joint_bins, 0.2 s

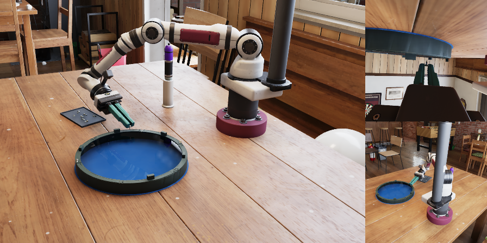R joints 33 79 55 -7 134 -19, 382 -62 63, -23 92 -33, -97 -24 1, 6. Camera 787 1018 585, -44 -80 -41, -88 47 3

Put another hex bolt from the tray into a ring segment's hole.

128 127 130 128 127 128 0
